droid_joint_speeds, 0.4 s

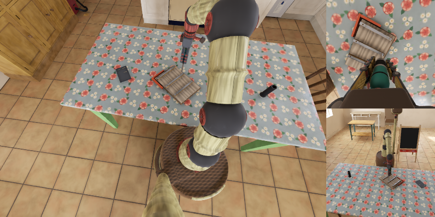R joints 17 18 25 80 1 57 -70, 626 -181 961, 0 1 -100, 79 -61 0, 34. Torso joints 155. Base. Camera 35 170 1623, 38 -13 -92, -31 -95 0

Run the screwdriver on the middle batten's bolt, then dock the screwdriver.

[-0.13, -0.16, 0.07, 0.18, 0.00, -0.10, 0.73, 0.99, 0.000, 0.000, 0.000, 0.000]
